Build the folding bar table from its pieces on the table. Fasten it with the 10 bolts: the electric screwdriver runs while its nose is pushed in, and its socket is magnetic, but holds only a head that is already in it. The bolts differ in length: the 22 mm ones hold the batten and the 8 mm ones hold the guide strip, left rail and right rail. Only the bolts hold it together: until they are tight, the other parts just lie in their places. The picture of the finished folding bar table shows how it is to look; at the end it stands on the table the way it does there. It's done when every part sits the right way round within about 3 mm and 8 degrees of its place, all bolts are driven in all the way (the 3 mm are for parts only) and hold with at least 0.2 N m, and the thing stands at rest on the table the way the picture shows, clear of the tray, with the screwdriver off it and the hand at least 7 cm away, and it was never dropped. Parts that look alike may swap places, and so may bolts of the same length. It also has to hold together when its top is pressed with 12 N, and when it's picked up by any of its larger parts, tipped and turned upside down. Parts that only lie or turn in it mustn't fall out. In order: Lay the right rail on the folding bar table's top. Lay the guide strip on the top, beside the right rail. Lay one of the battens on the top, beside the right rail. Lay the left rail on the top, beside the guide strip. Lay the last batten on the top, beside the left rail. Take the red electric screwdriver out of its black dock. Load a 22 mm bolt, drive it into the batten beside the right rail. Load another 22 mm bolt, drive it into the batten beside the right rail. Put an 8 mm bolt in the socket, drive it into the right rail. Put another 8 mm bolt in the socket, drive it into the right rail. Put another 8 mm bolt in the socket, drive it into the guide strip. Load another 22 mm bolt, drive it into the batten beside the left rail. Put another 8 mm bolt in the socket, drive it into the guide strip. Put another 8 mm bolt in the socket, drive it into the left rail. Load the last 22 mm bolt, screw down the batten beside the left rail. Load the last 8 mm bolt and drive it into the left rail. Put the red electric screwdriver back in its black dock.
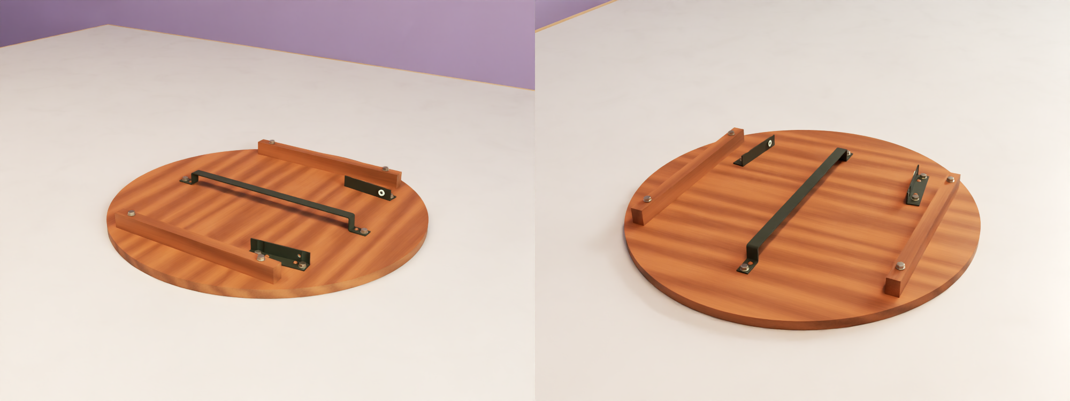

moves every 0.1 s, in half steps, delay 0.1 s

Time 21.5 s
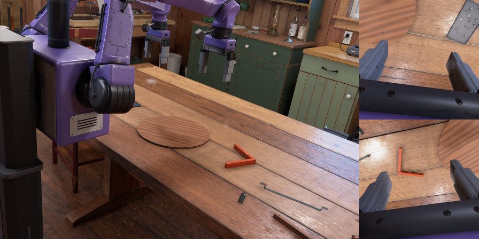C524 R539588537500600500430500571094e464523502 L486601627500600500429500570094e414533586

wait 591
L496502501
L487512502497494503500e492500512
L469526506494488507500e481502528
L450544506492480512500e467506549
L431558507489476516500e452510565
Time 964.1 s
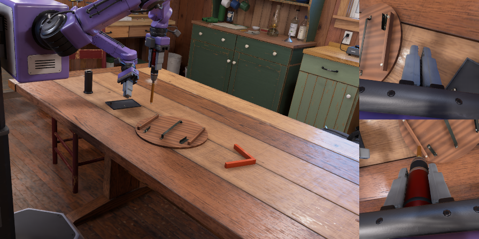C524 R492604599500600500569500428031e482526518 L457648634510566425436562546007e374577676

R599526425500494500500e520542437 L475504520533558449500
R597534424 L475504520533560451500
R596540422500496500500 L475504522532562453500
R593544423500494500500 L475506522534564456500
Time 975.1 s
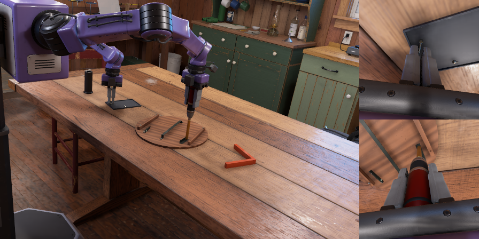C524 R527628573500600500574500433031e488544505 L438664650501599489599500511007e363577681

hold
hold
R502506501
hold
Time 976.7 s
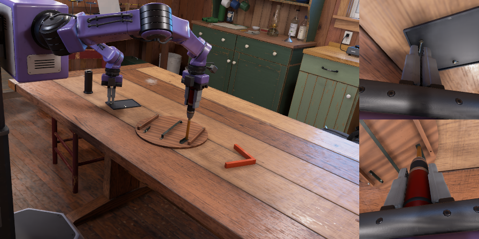C524 R527629573500600500574500433031e488544505 L438664650501599489599500511007e363577681

R500506500
hold
R500508500
hold
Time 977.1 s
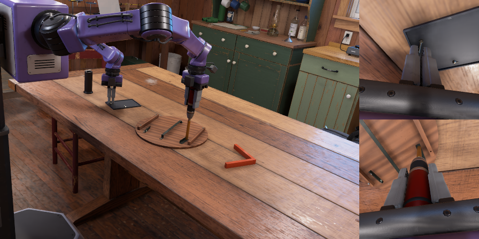C524 R527629573500600500574499433031e488544505 L438664650501599489599500511007e363577681

hold
hold
hold
hold
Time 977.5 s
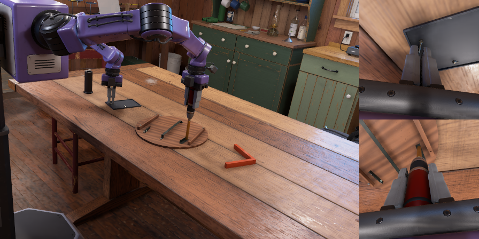C524 R527629573500600500574499433031e488544505 L438664650501599489599500511007e363577681

hold
R501508498
hold
hold
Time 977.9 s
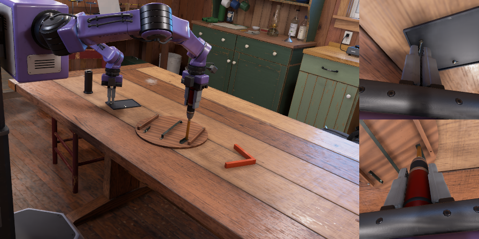C524 R527629573500600500574499433031e488544505 L438664650501599489599500511007e363577681

hold
hold
R500506500
hold
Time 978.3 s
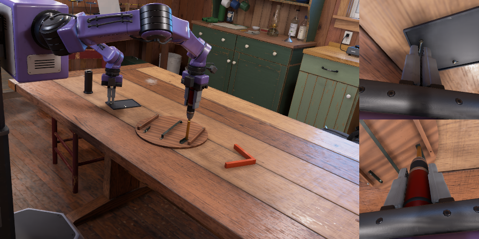C524 R527629573500600500574500433031e488544505 L438664650501599489599500511007e363577681

hold
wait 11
R500500500
R500498494504500499500
R497498480516500496500
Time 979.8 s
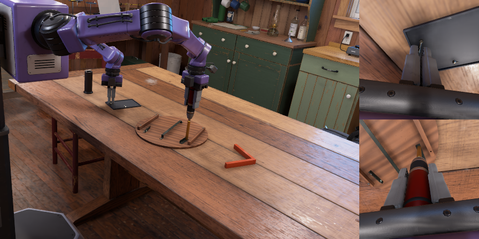C524 R527628573501600500574500433031e488544504 L438664650501599489599500511007e363577681

R494500465527500493500
R491504452536500490500
R488508447541500489500
R488508447541500489500
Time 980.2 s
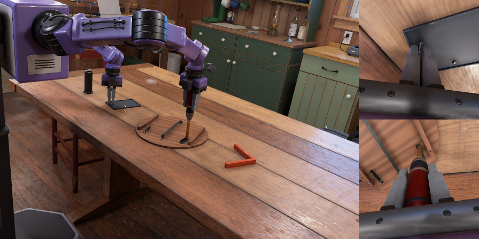C524 R526629566506598520574509434031e483550485 L438664650501599489599500511007e363577681

R488508455536500490500
R491504466525500493500
R492498479516500496500
R494490486
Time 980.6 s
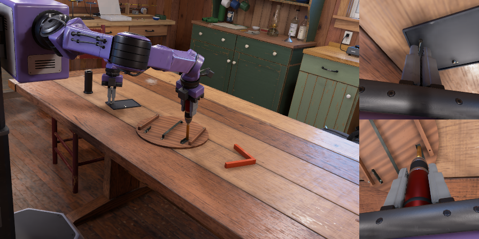C524 R524630559510593536575517436031e474561470 L438664650501599489599500511007e363577681

R496484493
R499476498498500501500
R500472506491500502500
R503472518482500503500
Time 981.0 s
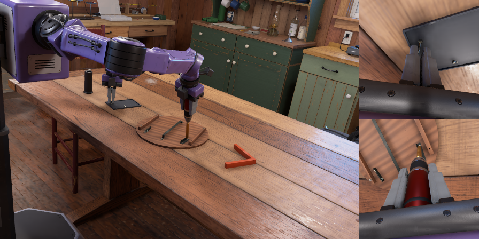C524 R524627558510593536575517436031e473561469 L438664650501599489599500511007e363577681

R506472531476500505500
R512470545468500509500
R513468554464500510500
R515466556462500510500
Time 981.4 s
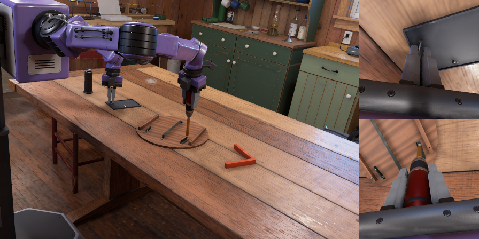C524 R526622565505598519574509434031e482549483 L438664650501599489599500511007e363577681

R513468550467500507500e535446616
R509474540474500505500
R505480526482500503500
R502488515
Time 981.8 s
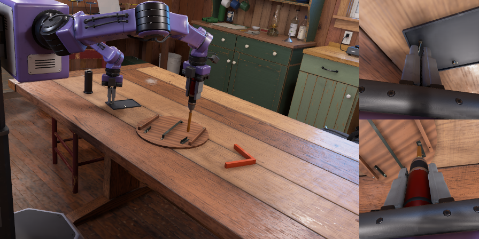C524 R527618572501600502574500433031e486541501 L438664650501599489599500511007e363577681

hold
hold
hold
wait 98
L499500504506500500500
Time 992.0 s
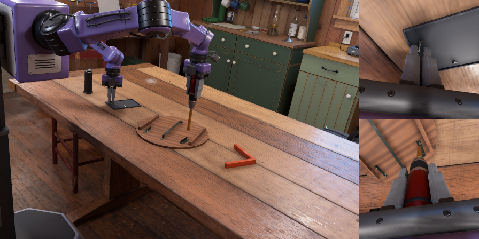C524 R528618573501600500574500433031e487541502 L438664650501599489599500511007e363577681

L498500508514498502500
L497500510520498502500
L497498512524498503500e518492495
L497498512528498504500
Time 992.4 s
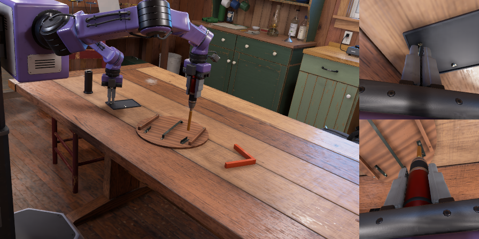C524 R528618573501600500574500433031e487541502 L437664652500600499599500512007e365575680

L498498514528498504503
L497498516529498502500
L497498516529498502500
L498498514529498502500
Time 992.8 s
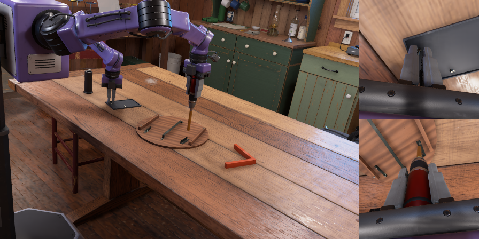C524 R528618573501600500574500433031e487541502 L437664654498599515599500513009e369573679

L496498513528498504500e529496488
L496500513526498503500
L499502512522498502500
L498508508516498503500
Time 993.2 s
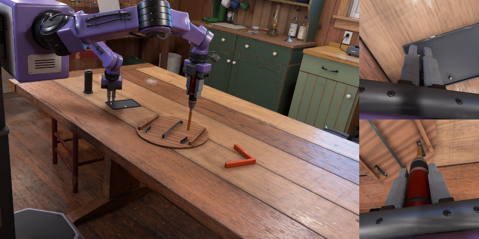C524 R528618573501600500574500433031e487541502 L437664657496595530599500515009e374573677

L499512504
L498512501
hold
hold
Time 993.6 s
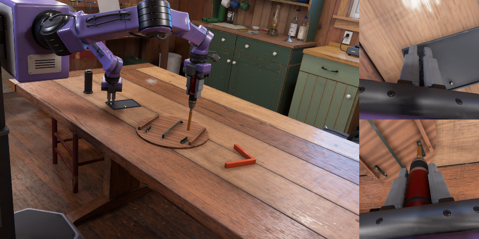C524 R528618573501600500574500433031e487541502 L437666657495594534599500515009e376573676

hold
hold
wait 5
L500502500500500500497
hold
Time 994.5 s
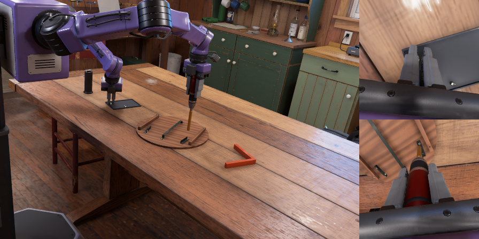C524 R528618573501600500574500433031e487541502 L437666657495594534599500515008e376573676

hold
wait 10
L502494501
L508486502
L513486504
